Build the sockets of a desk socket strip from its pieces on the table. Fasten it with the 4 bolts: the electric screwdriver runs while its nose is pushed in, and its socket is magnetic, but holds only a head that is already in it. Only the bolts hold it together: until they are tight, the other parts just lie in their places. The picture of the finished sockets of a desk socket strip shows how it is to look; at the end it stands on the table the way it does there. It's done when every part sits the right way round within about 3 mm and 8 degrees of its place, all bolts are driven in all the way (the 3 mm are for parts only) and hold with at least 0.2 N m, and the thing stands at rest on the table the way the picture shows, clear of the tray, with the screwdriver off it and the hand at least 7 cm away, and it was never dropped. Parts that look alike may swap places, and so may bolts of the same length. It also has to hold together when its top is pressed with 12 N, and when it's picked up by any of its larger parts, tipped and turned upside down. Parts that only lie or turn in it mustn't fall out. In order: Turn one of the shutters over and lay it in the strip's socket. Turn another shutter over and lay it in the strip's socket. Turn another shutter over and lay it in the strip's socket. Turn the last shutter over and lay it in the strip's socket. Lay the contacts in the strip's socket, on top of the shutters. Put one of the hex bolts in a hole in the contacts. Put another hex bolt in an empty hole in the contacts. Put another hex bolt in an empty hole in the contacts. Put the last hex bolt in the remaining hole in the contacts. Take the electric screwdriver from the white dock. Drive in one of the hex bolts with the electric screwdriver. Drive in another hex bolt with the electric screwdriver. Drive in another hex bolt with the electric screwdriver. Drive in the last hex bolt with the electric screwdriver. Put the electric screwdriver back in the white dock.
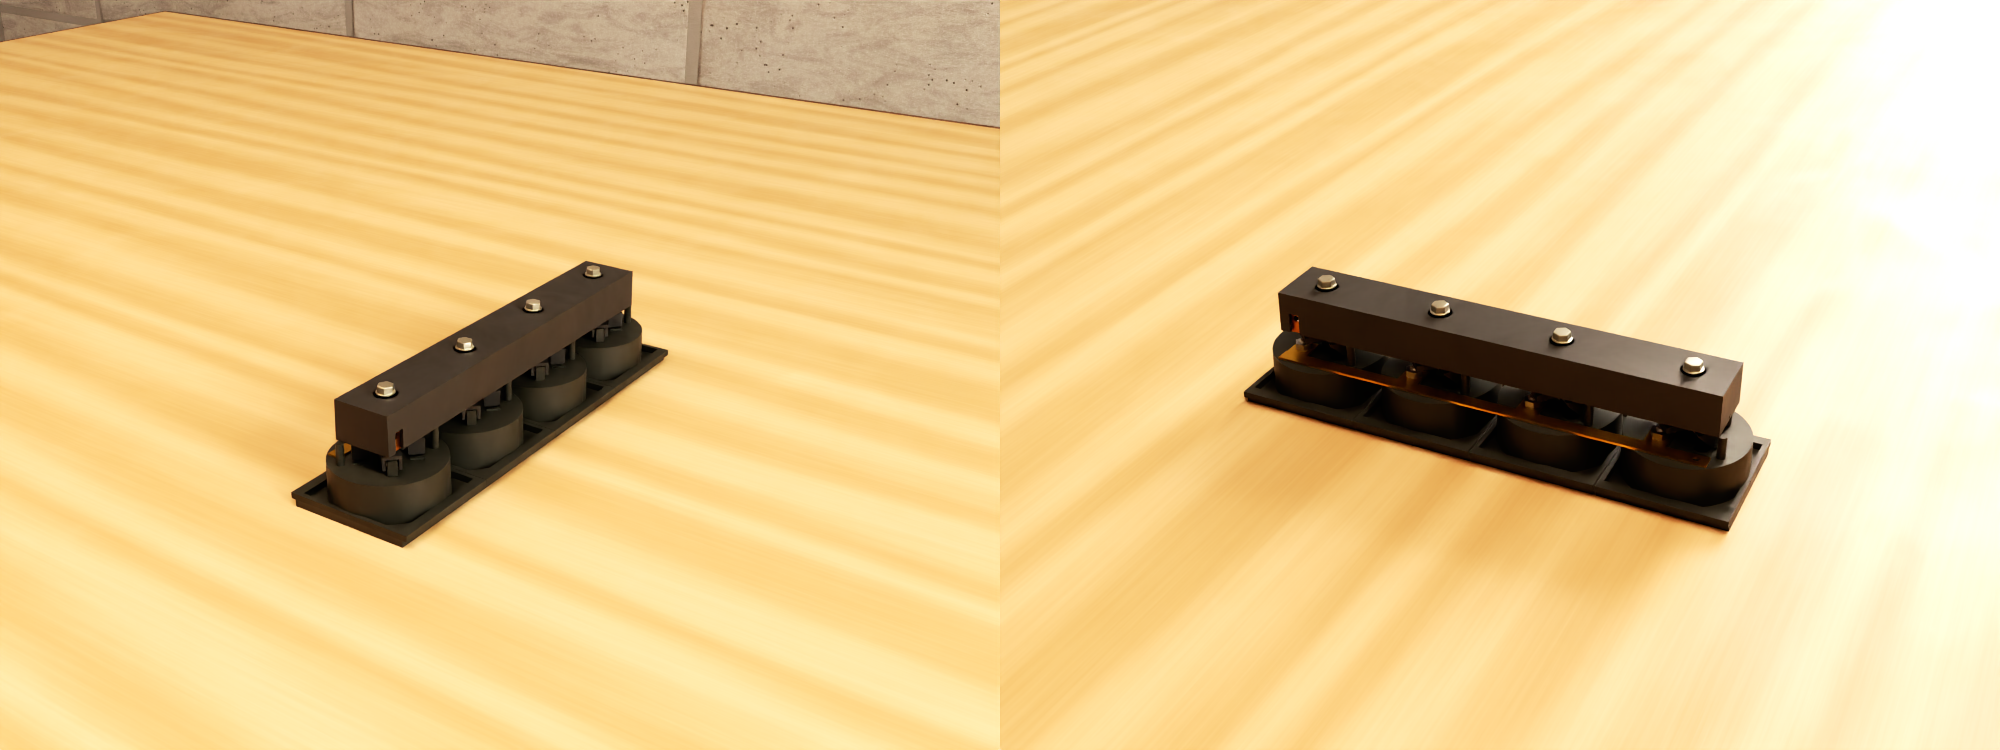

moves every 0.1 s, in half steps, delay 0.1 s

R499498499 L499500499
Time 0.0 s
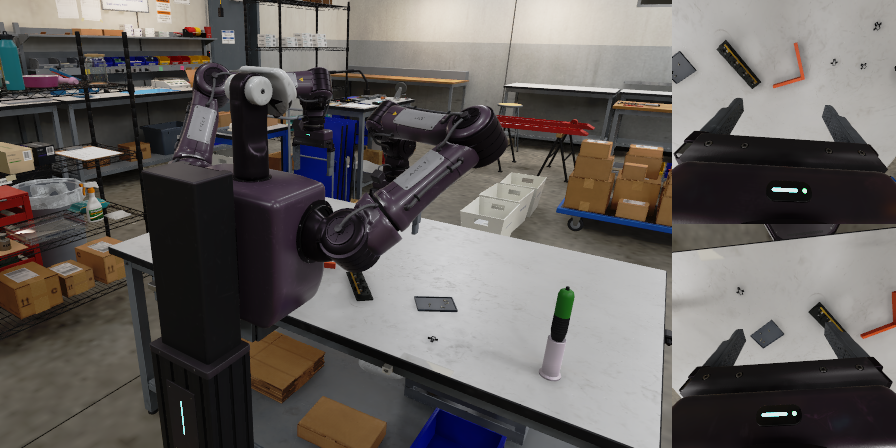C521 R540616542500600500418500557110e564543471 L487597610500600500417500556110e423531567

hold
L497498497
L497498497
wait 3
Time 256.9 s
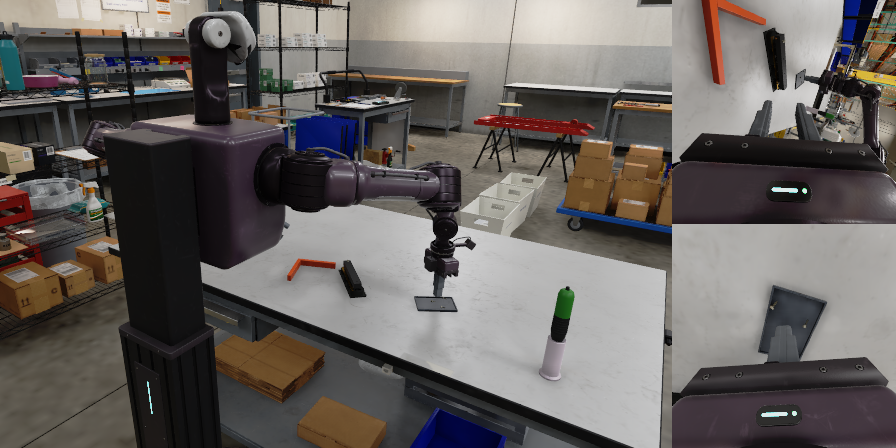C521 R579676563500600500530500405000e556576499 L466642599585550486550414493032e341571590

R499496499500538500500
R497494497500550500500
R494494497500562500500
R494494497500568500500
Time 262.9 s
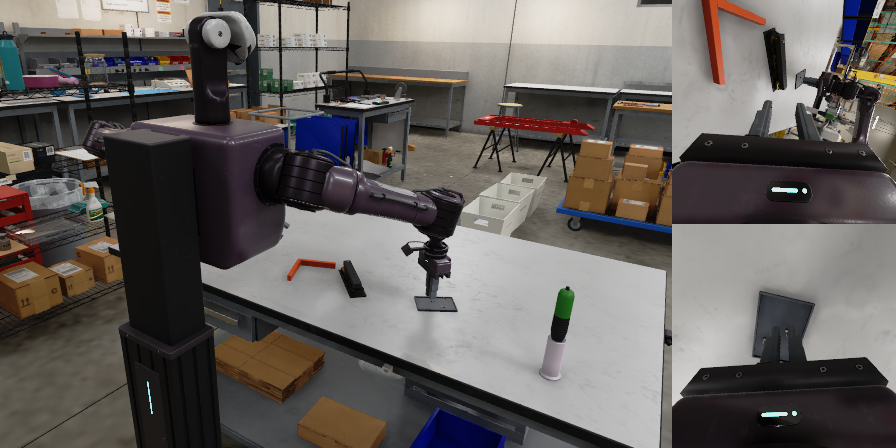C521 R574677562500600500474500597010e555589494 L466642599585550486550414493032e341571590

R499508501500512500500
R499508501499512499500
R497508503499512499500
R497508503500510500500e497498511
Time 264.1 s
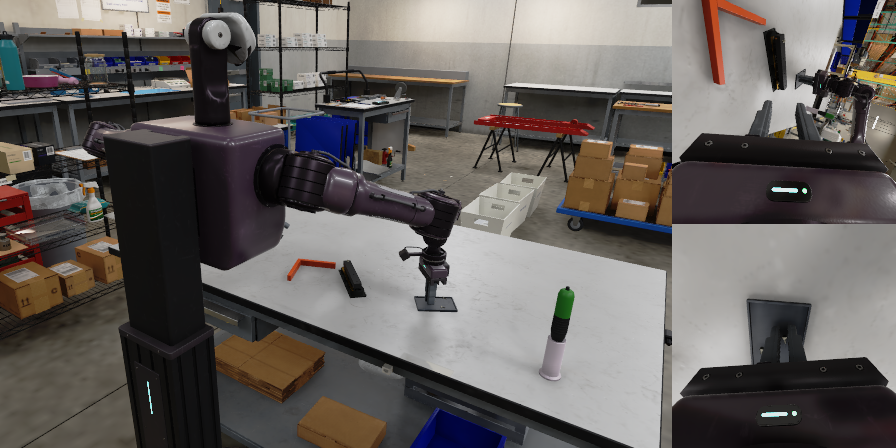C521 R574682563500600500487500599010e554590496 L466642599585550486550413493032e341572590

hold
R499498499
hold
hold
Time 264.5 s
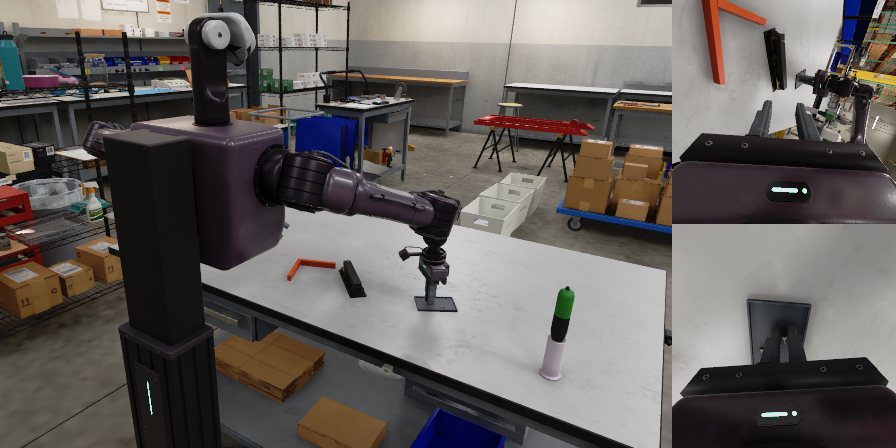C521 R574682563500600500487500599010e554591496 L466642599585550486550414493032e341572590

hold
hold
hold
R500500497
hold
R499500499500500500490
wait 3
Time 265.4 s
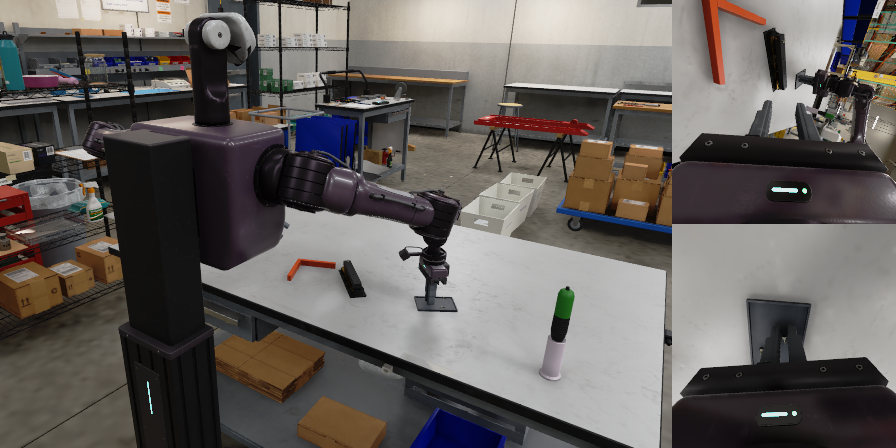C521 R574682563500600500487500599009e554591496 L466642599585550486550413493032e341572590

hold
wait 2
R499496496
R499490496
R499480499
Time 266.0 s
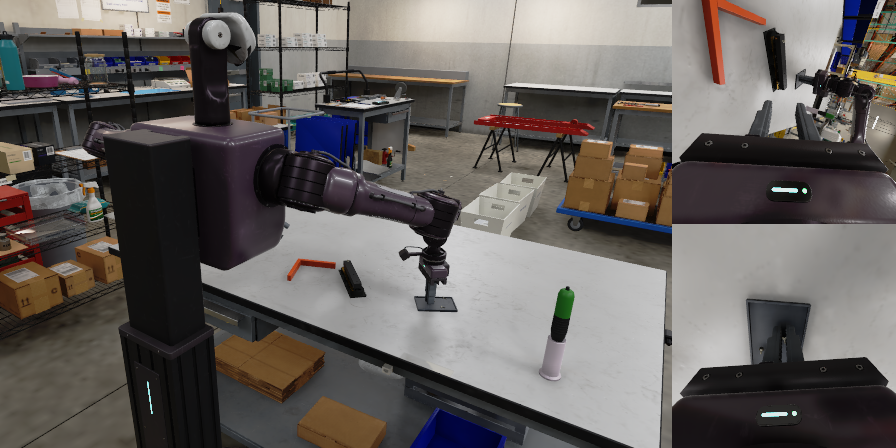C521 R574682563500600500487500599006e554590496 L466642599585550486550413493032e341572590

R500474500
R501474499
R501476499
R499474499
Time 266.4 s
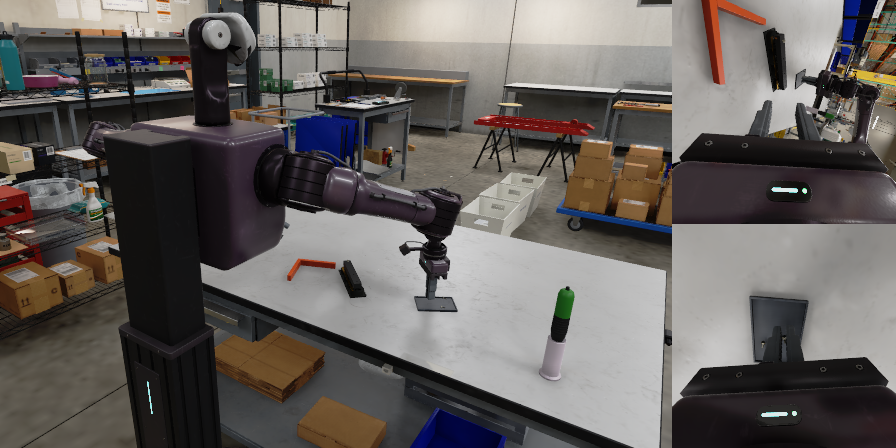C521 R574677563500600500487500599006e555588495 L466642599585550486550413493032e341572590

R497474497
R497480497
R499488496
hold
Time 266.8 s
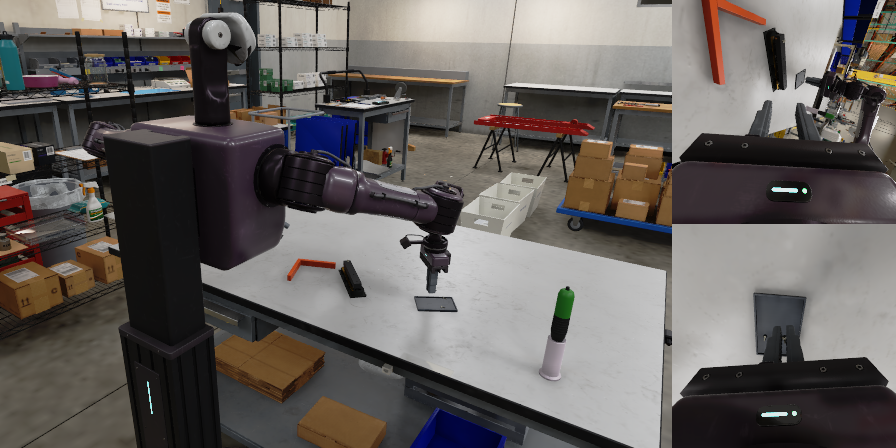C521 R574673563500600500487500599006e556587494 L466642599585550486550413493032e341572590

hold
hold
hold
R499498499
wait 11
R499498499500498500500
R496496501501490501500
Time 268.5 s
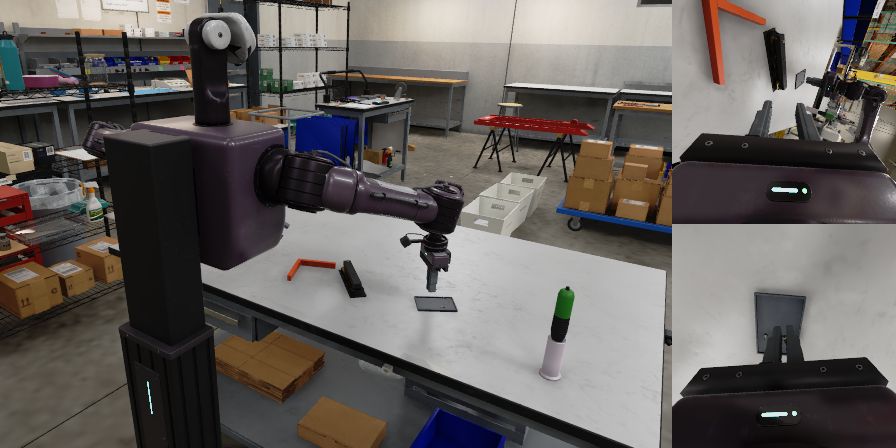C521 R574672563500600500487500599006e556587494 L466642599585550486550414493032e341572590

R493494504503480503500
R488488505506466503500
R484484506507452502500e506480497
R480482508508440503500e508464500
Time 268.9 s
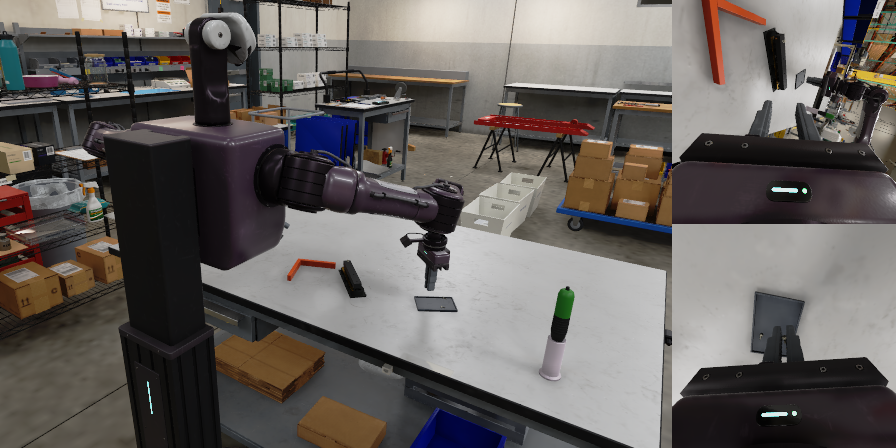C521 R573671564498600502471498596006e556586494 L466642599585550486550414493032e341572590

R477480510508432503500
R475480512510430502500e506478497
R475482512513430502500
R475482512513430502500
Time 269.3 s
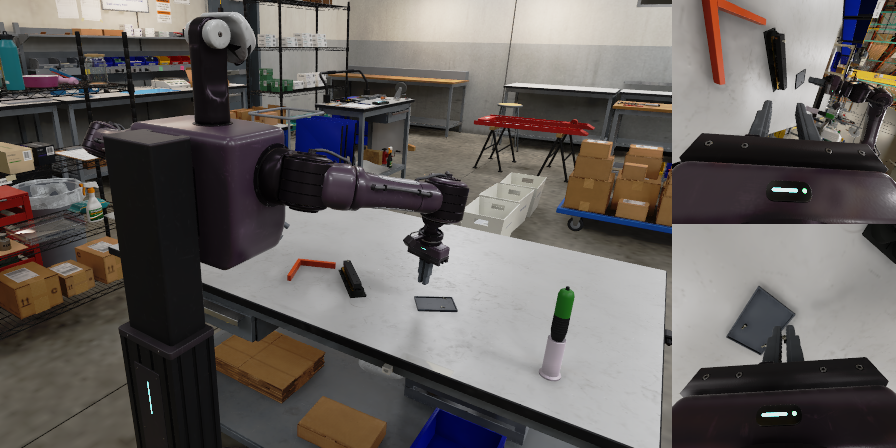C521 R567667567494600508425491565006e558579491 L466642599585550486550414493032e341572590

R475480512513430499500
R475482512514430498500
R475484512516430496500
R474484510516430496500
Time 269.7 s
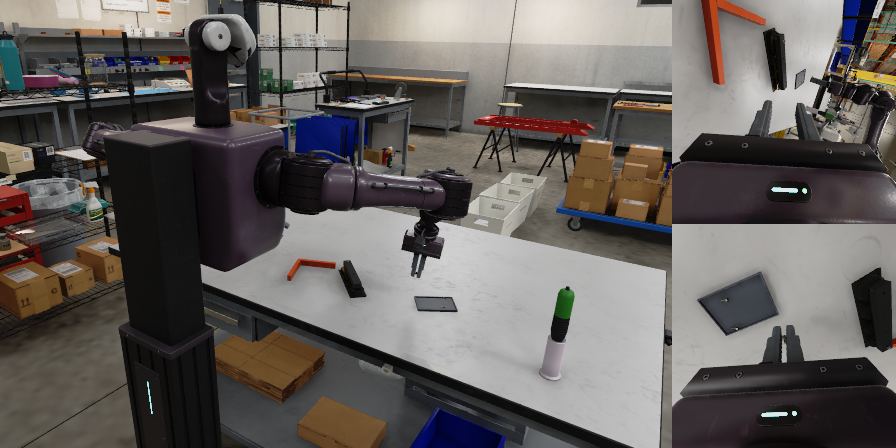C521 R562663571489598514402487516006e559577490 L466642599585550486550413493032e341572590

R475484512517430495500
R475484512519430494500
R475488512519430494500
R474488513520430492500
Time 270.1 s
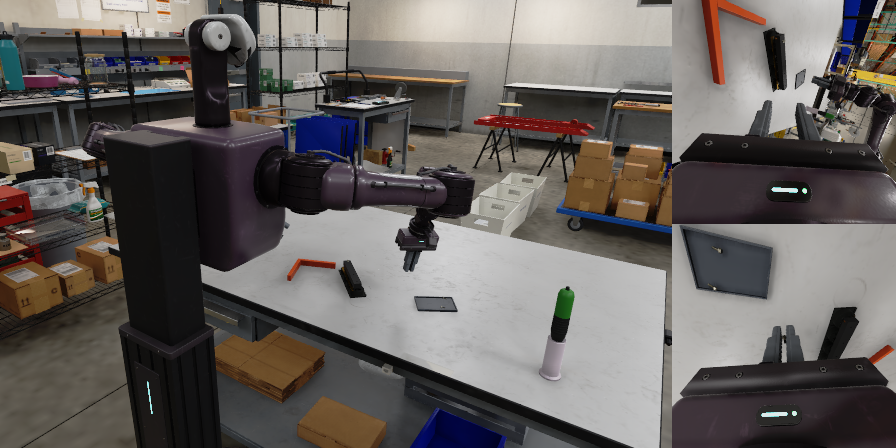C521 R557660574484597519408493462006e560575488 L466642599585550486550413493032e341572590

R474488513522432491500
R475490512522432491500
R475492512523432490500
R475492512523434487500e500488503
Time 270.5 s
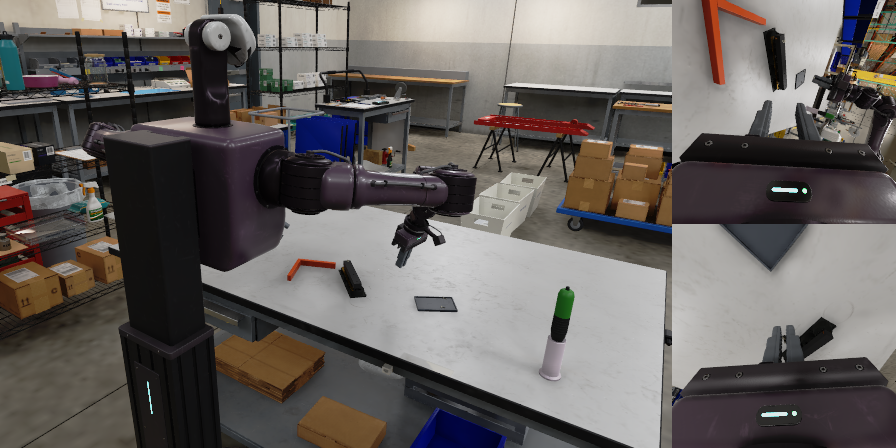C521 R552658576480595524435505424006e560575487 L466642599585550486550413493032e341572590

R475492512525434485500
R477496513526434487500
R475498512526434487500
R477494513528434483500
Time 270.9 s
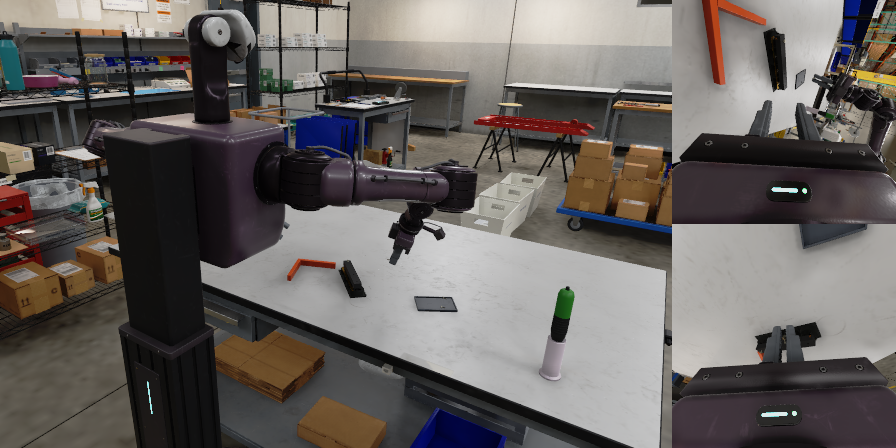C521 R546657580474592531488529405006e560572486 L466642599585550486550414493032e342571590

R475498512528436483500
R474500510528438483500
R474500510529438481500e501492504
R476502509531436480500
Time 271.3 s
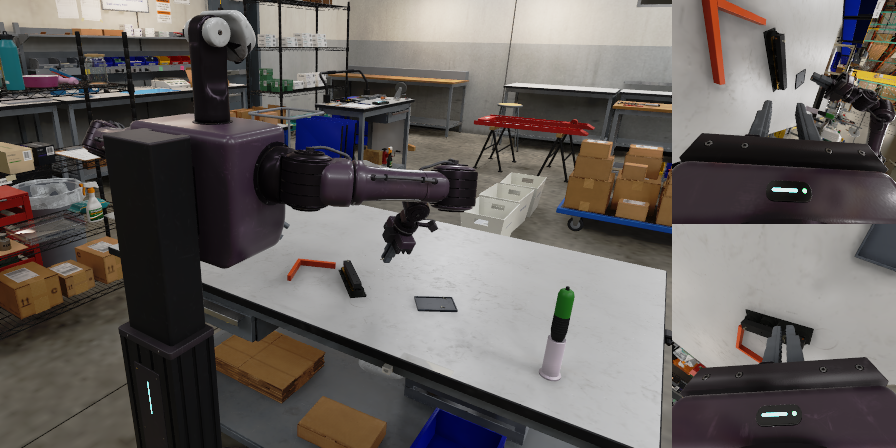C521 R540657583470588536537546419006e560571486 L466642599585550486550414493032e341571590

R476502509532438479500
R477502510532440479500
R477504510533440477500
R478506512533440477500
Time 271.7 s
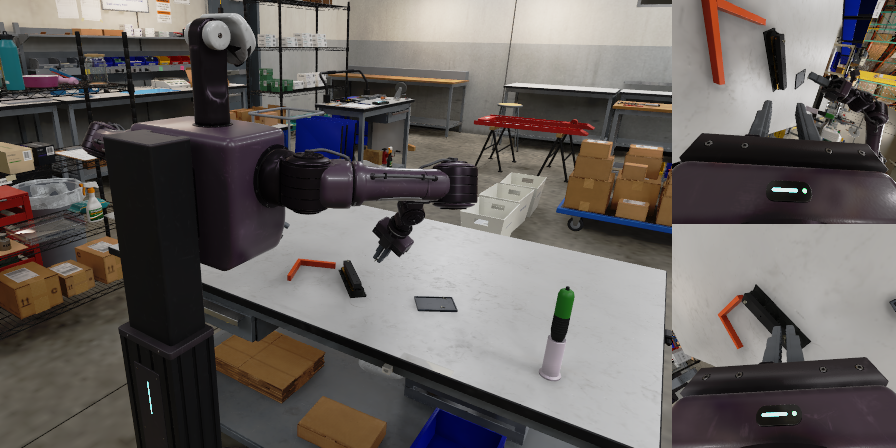C521 R535658586466584542576551459006e560571486 L466642599585550486550413493032e341572590

R477506513535440476500
R477506513535442473500
R475506512535444473500e498494515
R477506510535444473500
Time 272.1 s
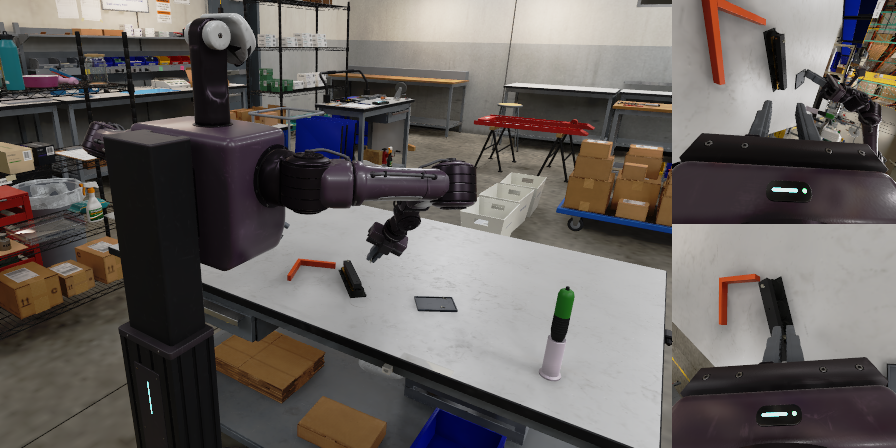C521 R531659588462580546591541504006e560571487 L466642599585550486550414493032e341572590

R477508510536446475500
R475512512535450476500
R475516512529458479500
R480518513522470482500
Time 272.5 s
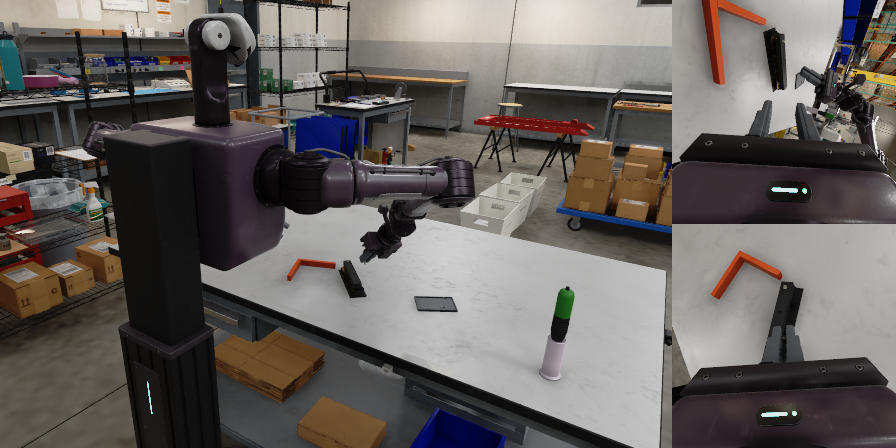C521 R526662592457575550586516549006e560571490 L466642599585550486550413493032e341572590

R484520512515480489500
R488516508506490495500
R493510504
R499504501501500499500
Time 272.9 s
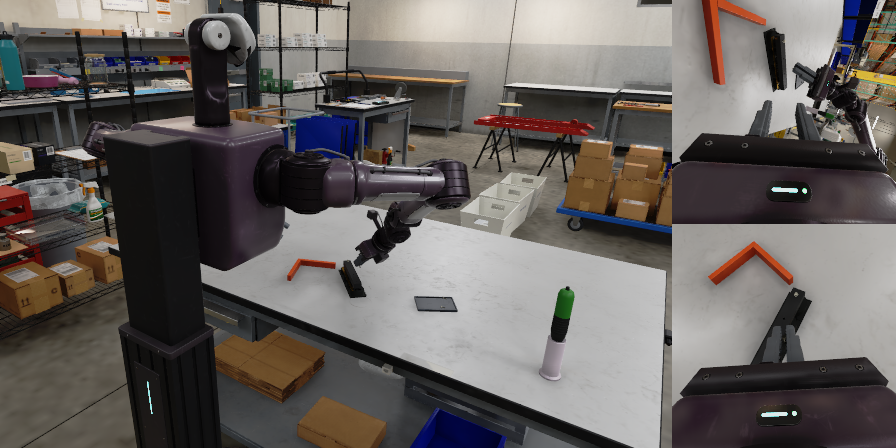C521 R522666594455573551577502564006e558573494 L466642599585550486550414493032e341572590

hold
R500500497
hold
hold
